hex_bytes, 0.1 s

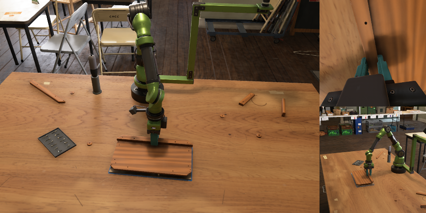R -12 791 796, 0 100 0, -11 0 -99, 25. Camera 830, 1 61 79, 100 -1 0

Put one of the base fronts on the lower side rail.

7FE7FC80D800800800963
